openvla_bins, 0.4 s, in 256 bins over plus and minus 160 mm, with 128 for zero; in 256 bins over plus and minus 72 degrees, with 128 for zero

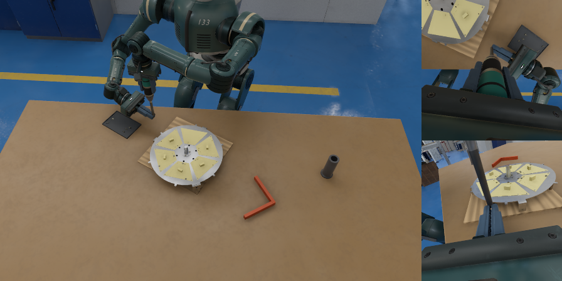R -251 -106 1456, 85 52 -10, -49 69 -53, 2. L -241 -200 1321, 0 61 79, -96 -23 18, 36. Base. Camera 1173, 0 -61 -80

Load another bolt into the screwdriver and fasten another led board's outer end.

128 128 128 128 128 128 0 128 129 129 128 146 152 52 128 128 128
